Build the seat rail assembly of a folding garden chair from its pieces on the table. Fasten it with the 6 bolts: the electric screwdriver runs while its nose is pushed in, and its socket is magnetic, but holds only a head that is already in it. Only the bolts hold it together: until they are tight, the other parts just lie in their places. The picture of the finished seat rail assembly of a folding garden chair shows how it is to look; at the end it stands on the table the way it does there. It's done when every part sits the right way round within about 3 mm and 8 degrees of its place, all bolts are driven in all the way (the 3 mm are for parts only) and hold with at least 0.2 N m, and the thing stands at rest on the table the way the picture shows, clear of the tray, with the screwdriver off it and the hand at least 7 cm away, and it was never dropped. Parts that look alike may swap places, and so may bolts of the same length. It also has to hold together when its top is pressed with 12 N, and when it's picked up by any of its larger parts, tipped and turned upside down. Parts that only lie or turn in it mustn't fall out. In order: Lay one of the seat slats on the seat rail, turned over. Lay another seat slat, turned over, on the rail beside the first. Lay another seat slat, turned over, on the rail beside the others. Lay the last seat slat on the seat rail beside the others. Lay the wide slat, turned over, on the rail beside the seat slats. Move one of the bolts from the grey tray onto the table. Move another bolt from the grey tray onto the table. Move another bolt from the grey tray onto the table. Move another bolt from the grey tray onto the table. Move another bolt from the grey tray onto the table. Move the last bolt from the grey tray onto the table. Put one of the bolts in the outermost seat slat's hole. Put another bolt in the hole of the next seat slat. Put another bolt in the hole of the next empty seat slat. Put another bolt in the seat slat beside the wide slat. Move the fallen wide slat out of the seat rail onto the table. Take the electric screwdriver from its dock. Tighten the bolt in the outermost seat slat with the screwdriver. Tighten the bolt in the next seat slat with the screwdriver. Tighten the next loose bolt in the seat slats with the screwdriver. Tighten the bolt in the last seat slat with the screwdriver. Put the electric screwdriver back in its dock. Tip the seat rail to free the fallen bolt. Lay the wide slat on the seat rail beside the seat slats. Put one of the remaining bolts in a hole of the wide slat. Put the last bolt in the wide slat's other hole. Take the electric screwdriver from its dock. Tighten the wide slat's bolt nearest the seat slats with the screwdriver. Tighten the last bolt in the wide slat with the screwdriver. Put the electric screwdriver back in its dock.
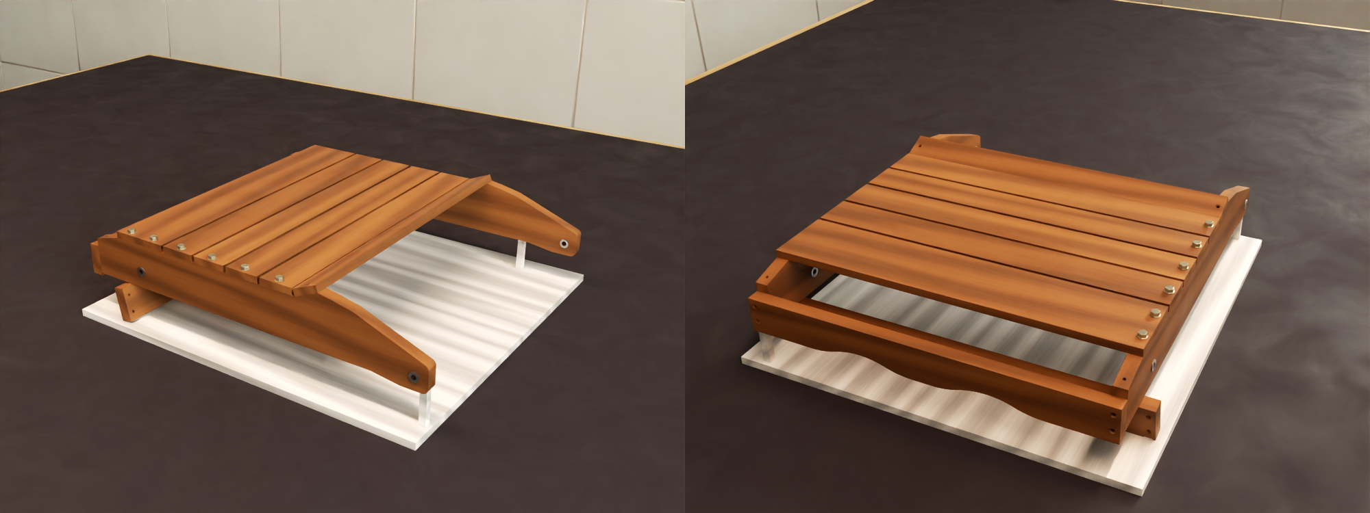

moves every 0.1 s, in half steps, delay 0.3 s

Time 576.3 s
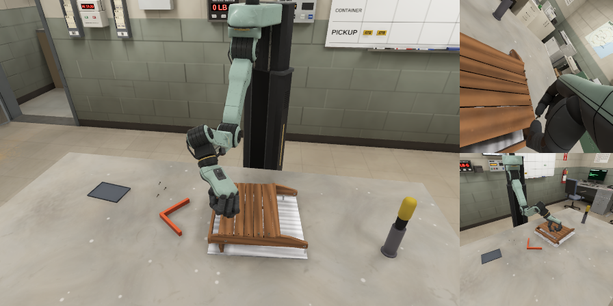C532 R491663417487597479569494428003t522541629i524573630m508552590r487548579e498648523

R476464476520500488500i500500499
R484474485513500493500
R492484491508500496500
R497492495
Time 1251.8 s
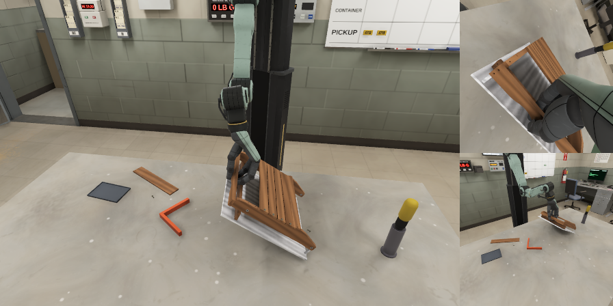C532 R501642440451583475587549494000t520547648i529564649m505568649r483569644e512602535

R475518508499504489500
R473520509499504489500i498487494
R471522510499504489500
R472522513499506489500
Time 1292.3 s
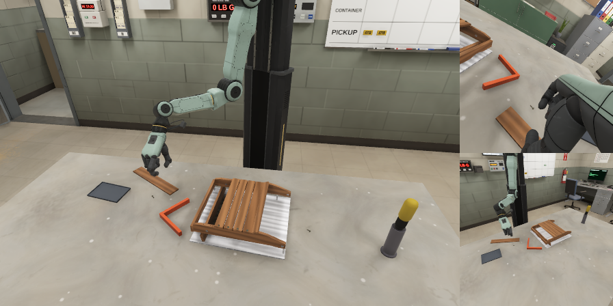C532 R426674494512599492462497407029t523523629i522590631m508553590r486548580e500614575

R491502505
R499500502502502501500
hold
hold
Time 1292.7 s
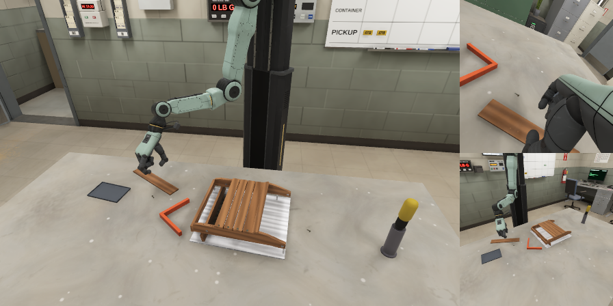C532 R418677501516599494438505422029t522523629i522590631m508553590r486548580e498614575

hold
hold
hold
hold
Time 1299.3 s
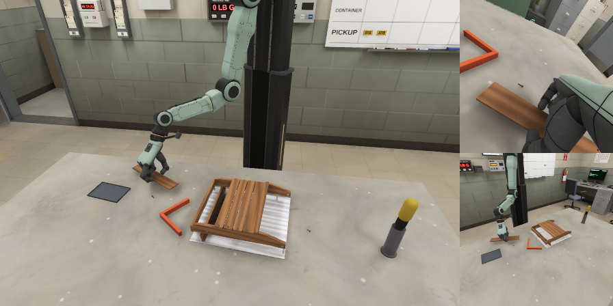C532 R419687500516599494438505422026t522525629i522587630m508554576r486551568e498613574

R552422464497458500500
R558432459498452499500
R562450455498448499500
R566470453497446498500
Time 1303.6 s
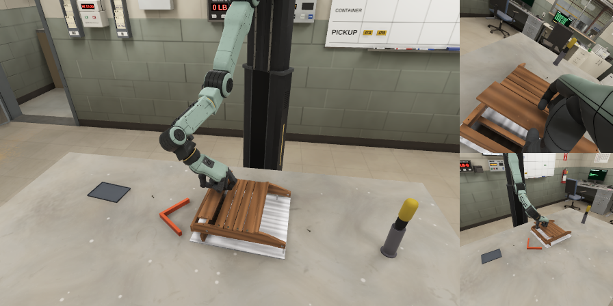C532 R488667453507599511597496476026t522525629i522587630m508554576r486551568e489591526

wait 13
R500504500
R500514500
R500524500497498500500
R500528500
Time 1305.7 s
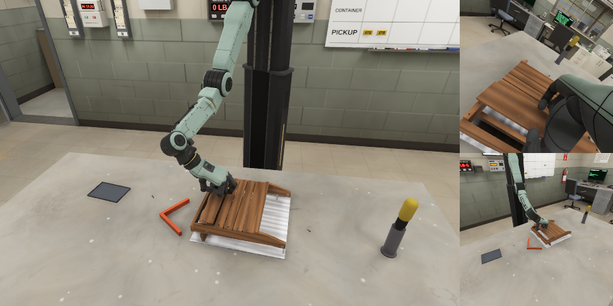C532 R488672453507599510597496476026t522526629i522587631m508554576r486551568e488590525

hold
hold
hold
hold
hold
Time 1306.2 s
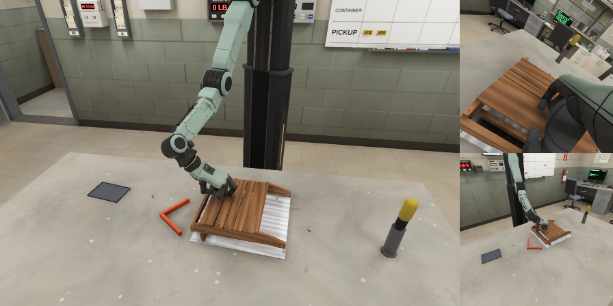C532 R488674453506599509597496476026t522526629i522587631m508554576r486551568e488589524

hold
hold
hold
hold
hold
hold
hold
hold
hold
hold
hold
hold
hold
hold
Rt500508498
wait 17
Rt500505498i501495498
Rt500501500i500499500
Rt500499500i500501500
hold
Rt500498500i500502500
Rt500497500i500503500m500499505r500498505
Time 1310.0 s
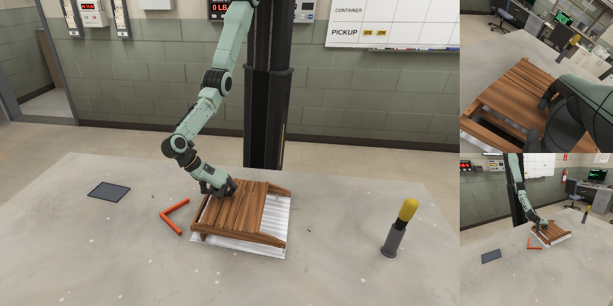C532 R488674453506599509597496476026t522526629i522587631m508554576r486551568e488589524

Rt500498500m500498509r500499506
Rm500498509r500499506
R500500500498500499500m500500507r500499506
R497498500494500495500m500500505r500499506
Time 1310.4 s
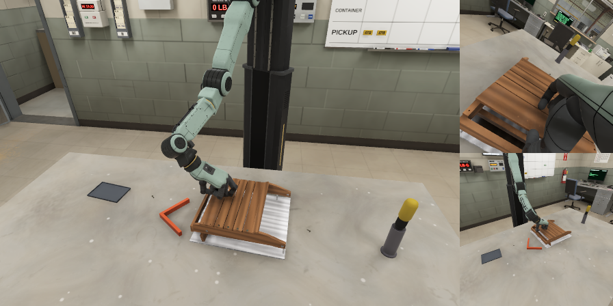C532 R488674453506599509597496476029t522523629i522589631m508554577r486551569e488589524

R496496499490500490500r500499504
R494494501487500484500
R493494499485500483500
R493498499488502486500r500500501
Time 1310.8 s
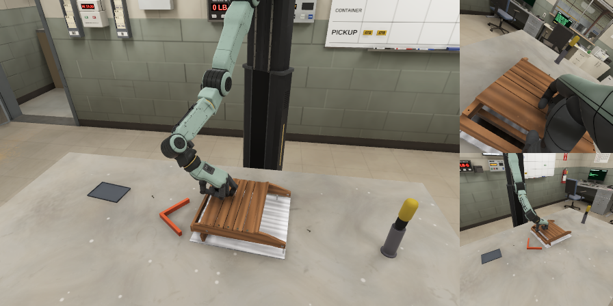C532 R488674453508599507597494476030t522522629i522590631m508552588r486549577e487589525

R498498499493502492500
R503500500498500496500
R507500501
R507500498
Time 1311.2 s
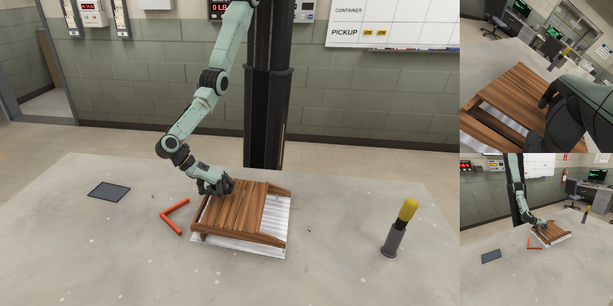C532 R487673452519598497595481477030t522522629i522590631m508552589r486549579e484589526

hold
R501502498
R503502500
hold
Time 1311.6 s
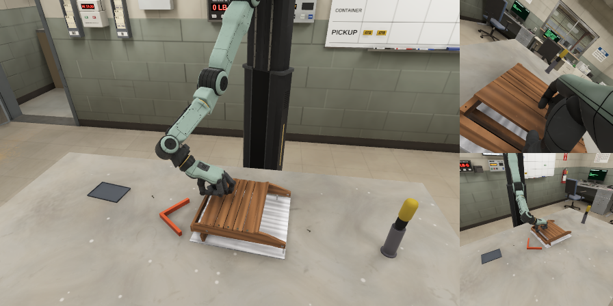C532 R488673452521598497595479477030t522522629i522590631m508552589r486549580e484589526

R500500500
R496500502
R493500502
hold
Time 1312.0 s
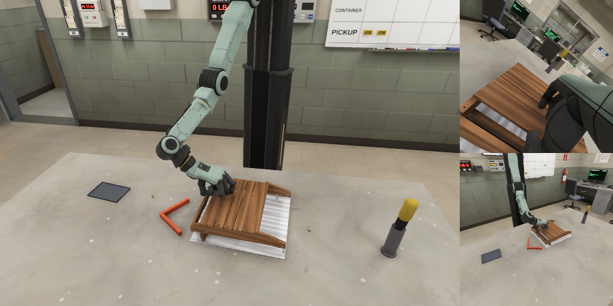C532 R489673452521598497595479477030t522522629i522590631m508552589r486549580e484589526

hold
hold
hold
hold
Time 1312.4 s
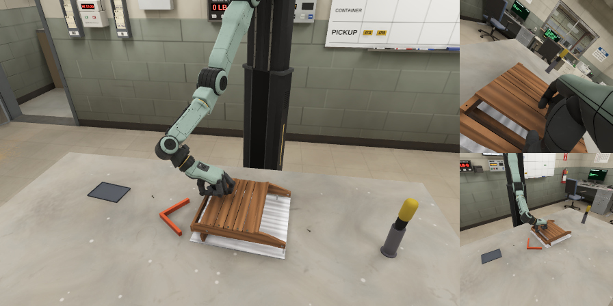C532 R488673452521598497595479477030t522522629i522590631m508552589r486549580e483588525

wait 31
R500498500
R500488500
R499474502t500501500i499499500
R485456506497498500500t501504500i500495500
R464444510495496503500t501508500i501492500
R442446515495492503500t500510500i501490500
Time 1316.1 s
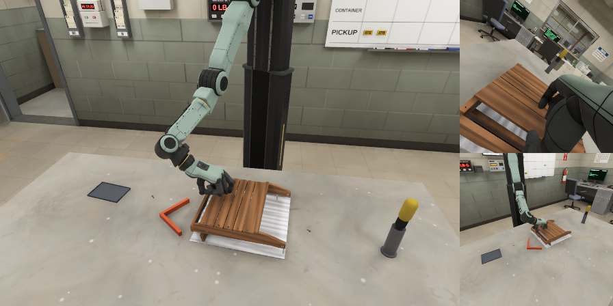C532 R488672452521598497595479477030t522522629i522590631m508552589r486549580e484589526

R425456520492490504500t500509500i501490500
R416464522491490505500t500508500i501495500
R414464524491490505500i501495500
R416462522493490505500t500505499i500496500
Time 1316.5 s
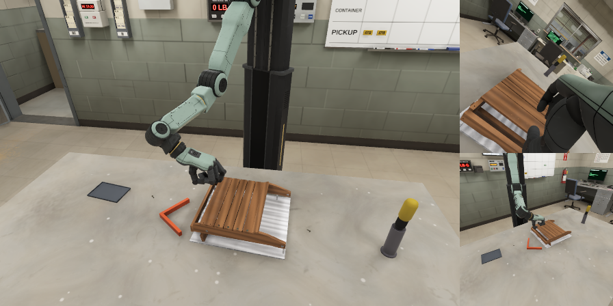C532 R478660454519598493596480482016t522531629i523581631m508552589r486549580e483592531

R417464523493490505500t500497498i500495498m500500499r500500499
R416464522491490505500t501504496i502489495m500500497r500500496
R414464521492490507500t501512494i503483492m500500496
R416464522492488507500t502516493i503484492m500500496r500500496
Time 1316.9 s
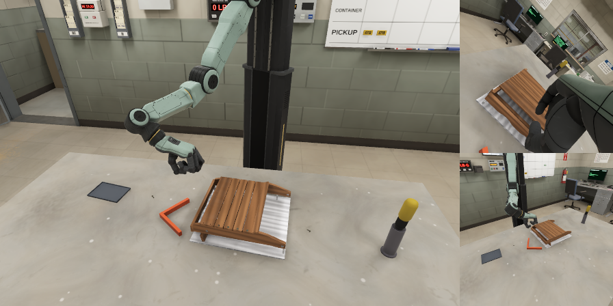C532 R459652459516598487598483491005t522539629i524574631m508552589r486549580e474588532

R417462523491488505500t499498503i498509504m500500503r500500503
R417462523492490507500i498512506m500500503
R418462522492490507500t499494504m500501504
R425468520492492507500
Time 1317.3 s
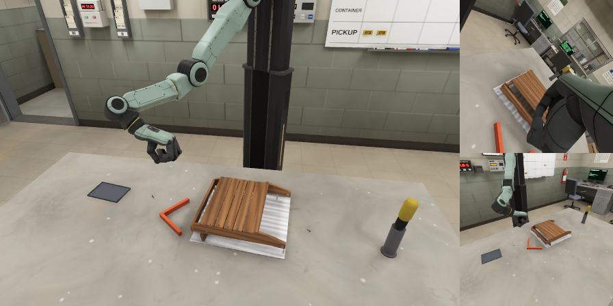C532 R440644464513597481599486500000t523546624i527561625m508552585r486549575e463581532

R436472516493494505500
R456480511496494505500
R474488507498496503500
R486494504
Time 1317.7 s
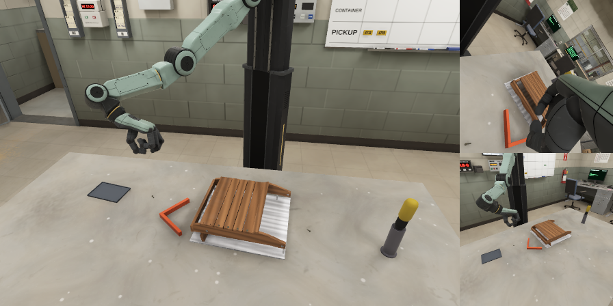C532 R424637468511596475599490507003t522541628i524573631m508553589r486549580e452570531

hold
hold
hold
hold
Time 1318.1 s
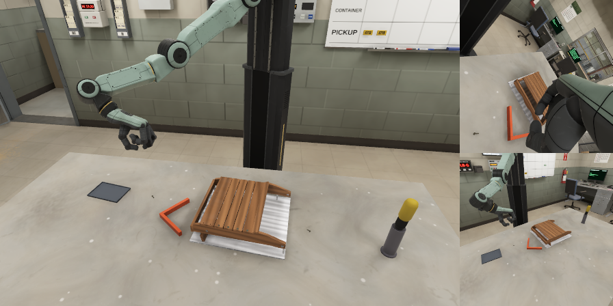C532 R417634470511596473599492510004t522540629i524573631m508553589r486549580e447562531

R501502498
R500508500e500506500
R500518500e500518500
R500528500e500530500
R500536500e500538500
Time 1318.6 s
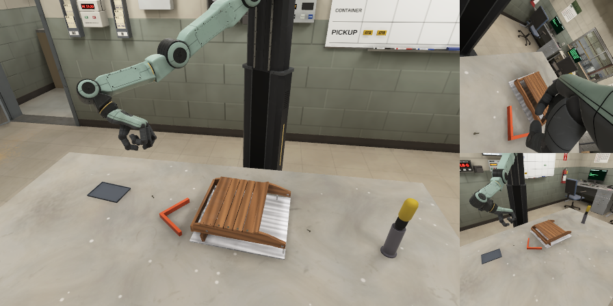C532 R417634470510596473599492510004t522540629i524573631m508553589r486549580e447562531

R500544500e500548500
R500552500e500556500
R500560500e500562500
R498566499e498570499
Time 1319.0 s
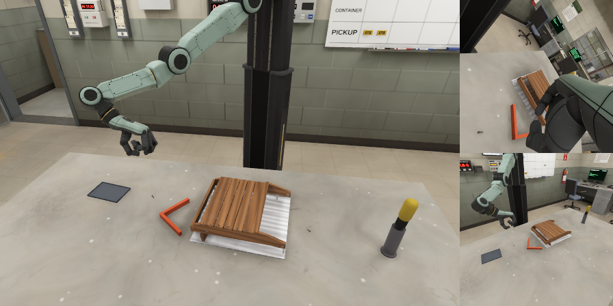C532 R417641470510596473599492510004t522540629i524573631m508553589r486549580e447568531

R498568499e497578498
R498570499e495588496
R497572498e492594494
R495570496e489598491
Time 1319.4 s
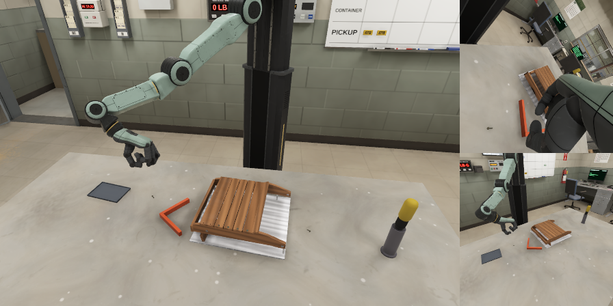C532 R417653470509596473599493510004t522540629i524573631m508553589r486549580e447579531

R494568495e489604488
R494566495e487606487
R494560495e484606485
R492554494e483604483
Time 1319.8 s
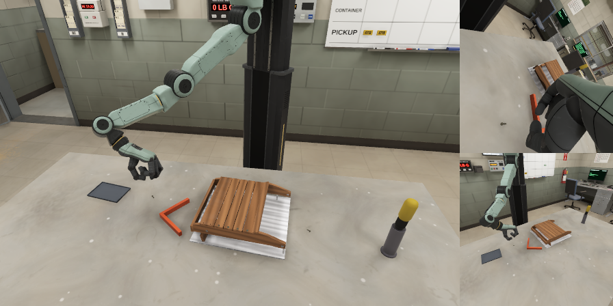C532 R418671470506596471600496508004t522540629i524573631m508553589r486549580e448592532

R491546493e481598482
R492536494e481588482
R492526494e481578482
R492516494e481564485
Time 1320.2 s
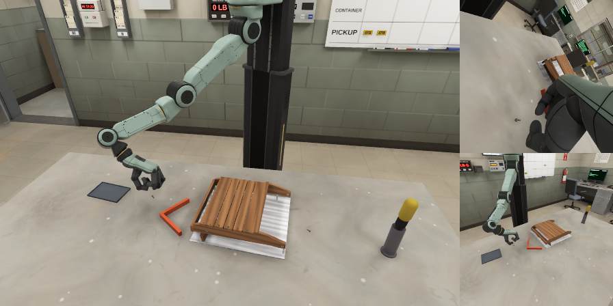C532 R418683470505595471600497508004t522540629i524573631m508553589r486549580e449603533

Re483548486
Re486534489
Re489522491
hold
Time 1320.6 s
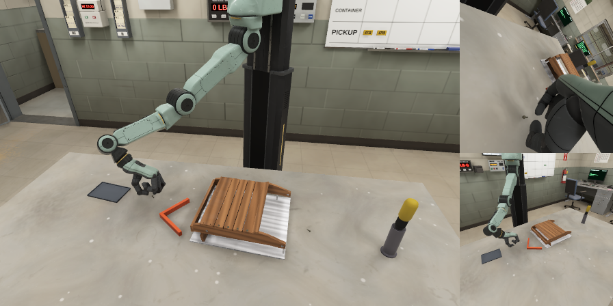C532 R418688470507596472599495509004t522540629i524573631m508553589r486549580e448612532

hold
hold
hold
hold
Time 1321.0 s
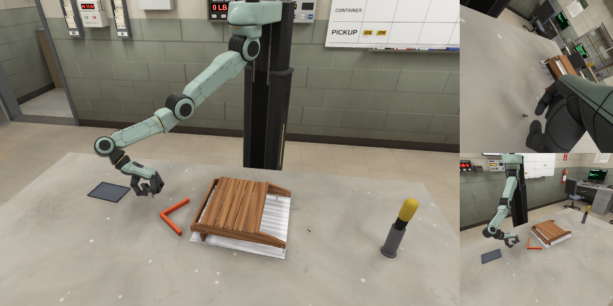C532 R417688469510596473599492510004t522540629i524573631m508553589r486549580e447616531

hold
R500500500
hold
hold
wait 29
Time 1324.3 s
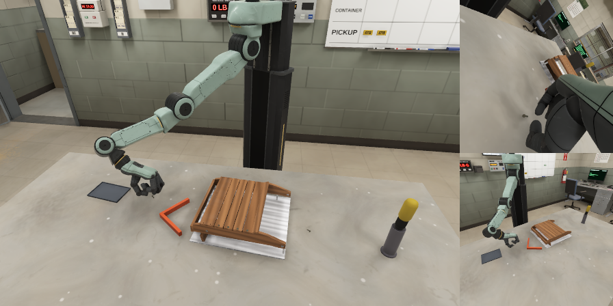C532 R417688470510596473599492510004t522540629i524573631m508553589r486549580e447616531

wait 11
R500500500500502500500
R500500500501508498500
R500500503504520495500
R501500506505536494500
R499500507505550491500
R499502507507560488500
R499502507508564486500
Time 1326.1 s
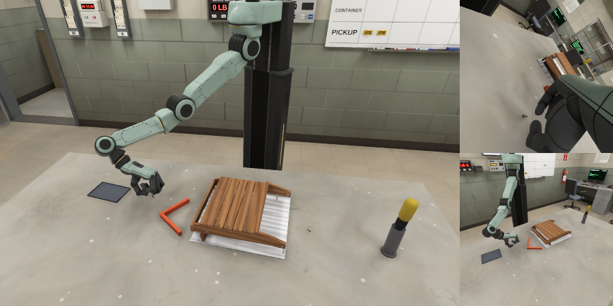C532 R417688470510596474599491505004t522540629i524573631m508553589r486549580e448619532

R498502509507568485500
R499502507507572485500
R499502507508574486500
R499502507508574486500
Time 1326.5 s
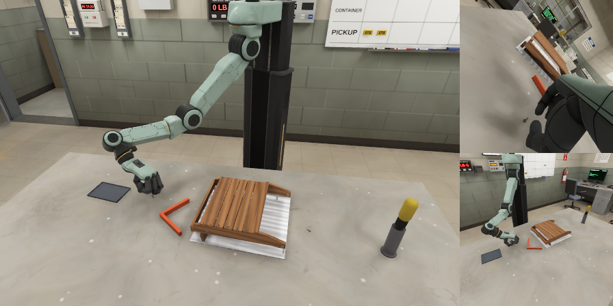C532 R417688471507597476593485466004t522540629i524573631m508553589r486549580e454635543

R499500507507574485500
R497500507508574486500
R497502507508574486500
R499502507508572486500
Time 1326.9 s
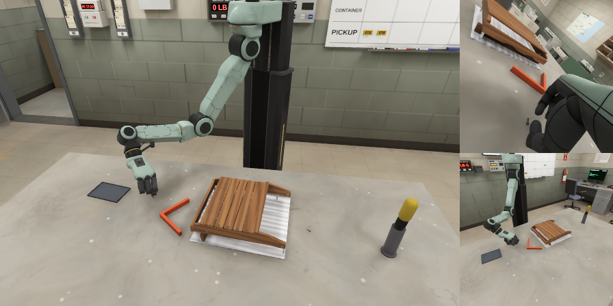C532 R416689474505598481553481417004t522540629i524573631m508553589r486549580e466650554

R499502507510568488500
R498500506509566489500
R495500506509566489500
R496502505509566489500
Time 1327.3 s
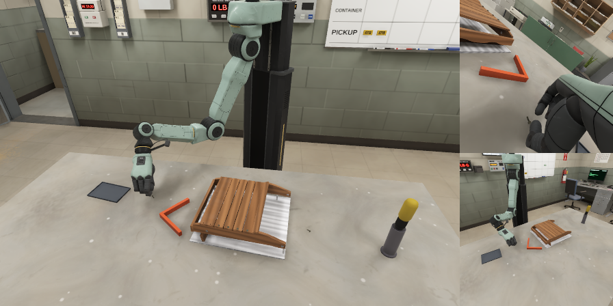C532 R416689476507599485497485401004t522540629i524573631m508553589r486549580e479659561

R499502504507558491500
R499502504506548492500
R498502503507534495500
R499500502505520497500
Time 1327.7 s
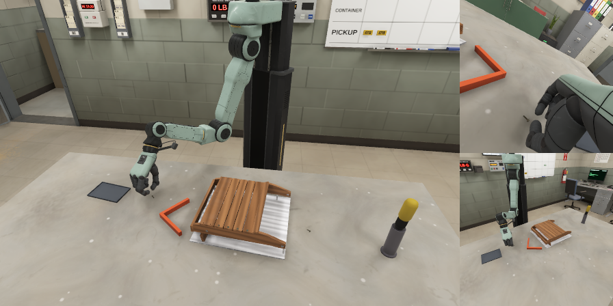C532 R416689478510599488448495415004t522540629i524573631m508553589r486549580e487662563

R499500502501512498500
hold
hold
hold
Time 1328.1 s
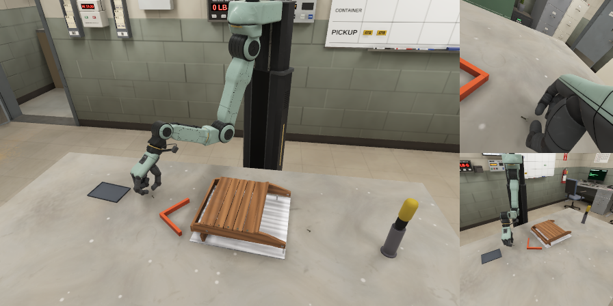C532 R416689479512599489427501432004t522540629i524573631m508553589r486549580e490663562

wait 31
R501500498i500499500
R506506492503502500500
R511512486503506500500
R514516483500506500500
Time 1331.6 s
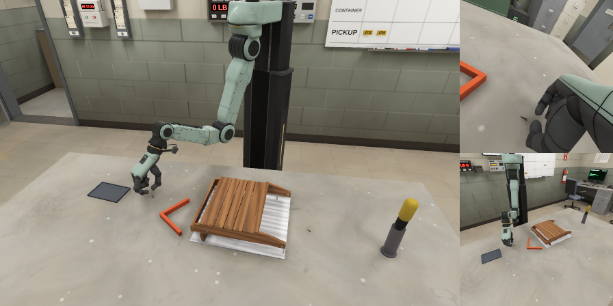C532 R416689479511599489425501434004t522540629i524573631m508553589r486549580e490663562

R514520486500504500500
R509518489
R502512497500502500500
R500506500
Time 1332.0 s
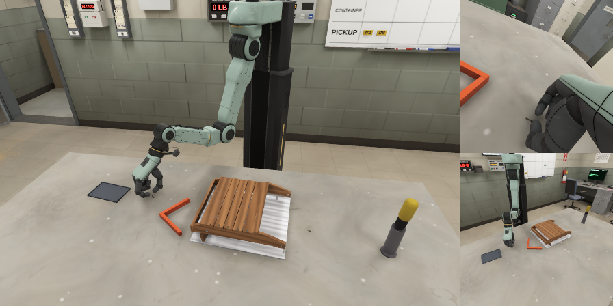C532 R417691477511599489423502436003t522540629i524572631m508553589r486549580e491663561

hold
hold
hold
Ri499499500
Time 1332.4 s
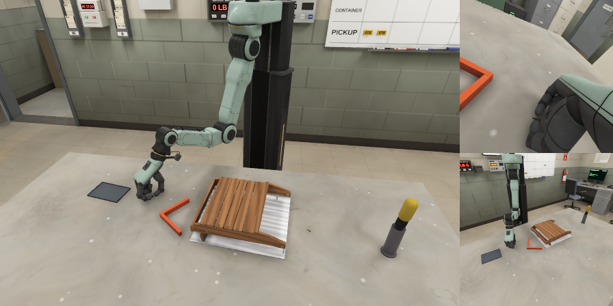C532 R419694475511599489422502437003t522540629i524572631m508553589r486549580e492663561

Rt500504500i500496500
Rt500505500i500495500
Ri501495500
Rt500504500i501495500
Rt500503500i501495500
Rt500503500
Rt500504500
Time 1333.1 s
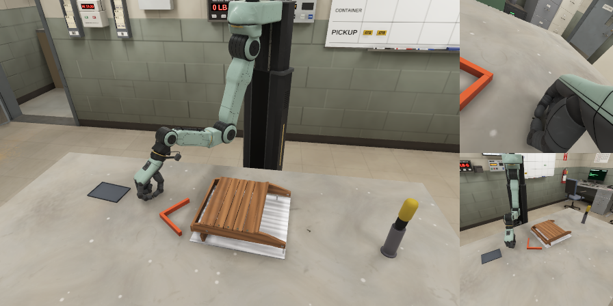C532 R419694475511599489422502437000t522544629i525568631m508553589r486549580e492663561

Rt500500499i500499499
Rt500502498i500497498m500500498r500500498
Ri500496498m500500496r500500496
Rt501503499
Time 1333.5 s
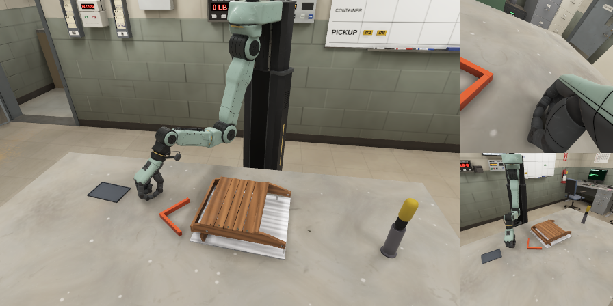C532 R419694475511599489422502437000t522547629i525564631m508553589r486549580e492663561

Rm500500496r500500497
Rm500500496r500500497
Rm500500496r500500497
Rm500500496r500501497
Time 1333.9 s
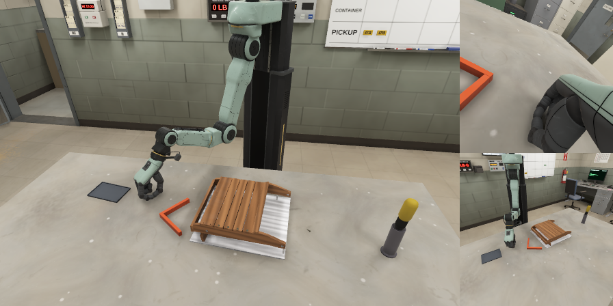C532 R419694475511599489422502437000t522547628i525563630m508553586r486549576e492663561

R500494500m500500496r500501497
R500484500t500503498r500501497
R500478500r500501498
R500478500
